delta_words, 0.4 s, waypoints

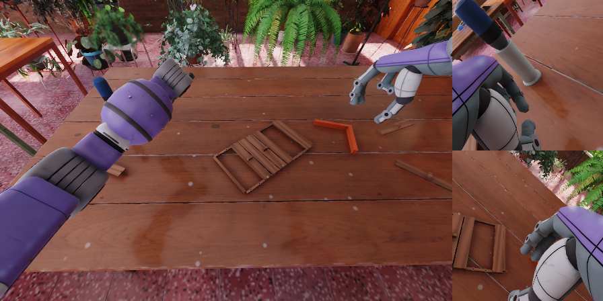R 296 224 305, 0 100 0, -22 0 98, 48, tips 15 15 124, 24 78 125, 6 78 125, -10 40 66. L -234 398 453, -9 100 3, 94 9 -34, 4, tips 18 -33 106, 18 -61 108, 6 -43 75, -10 -40 66. Base. Head -1 50. Camera 478, 0 77 64, 100 0 0

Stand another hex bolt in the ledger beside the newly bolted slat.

R right 1 down 1 away 1 tipaway 0 close 1t500500500i500500500r500500500 L right 1 away 1 tipaway 0 close 1t500500500i500500500m500500499 B506484487 E499500
